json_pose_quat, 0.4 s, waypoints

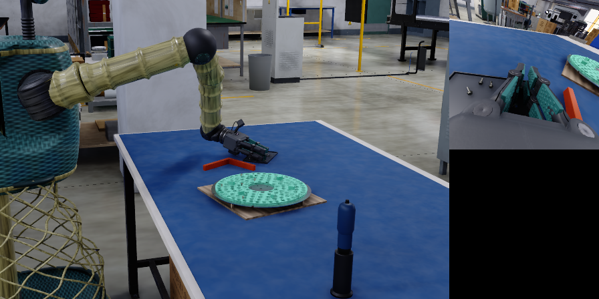R 827 -239 32, 60 -75 -26, -78 -62 0, 10. Base. Camera -30 -2162 646, 33 90 -27, 94 -35 0
{"arm": {"position": [0.827, -0.239, 0.032], "rotation": [0.263, 0.715, -0.346, 0.547], "gripper": 0.010}, "base": [0.000, 0.000, 0.000]}

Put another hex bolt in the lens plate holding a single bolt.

{"arm": {"position": [0.826, -0.239, 0.031], "rotation": [0.265, 0.718, -0.344, 0.544], "gripper": 0.007}}
